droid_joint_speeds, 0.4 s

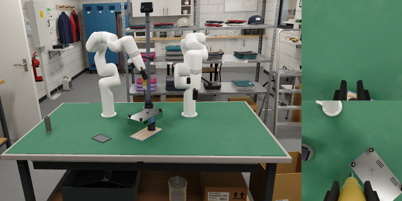R joints 39 -23 5 119 21 76 -69, 293 2 383, -10 35 -93, 95 31 1, 35. L joints -1 -26 -1 135 -1 71 78, 402 344 270, 0 0 -100, 98 -18 0, 14. Camera 2058 202 797, -94 -9 -32, -8 100 -3

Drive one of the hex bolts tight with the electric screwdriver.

[0.02, 0.04, 0.05, 0.08, 0.02, -0.14, -0.01, 1.00, 0.00, 0.00, 0.00, 0.00, 0.00, 0.00, 0.00, 0.84]
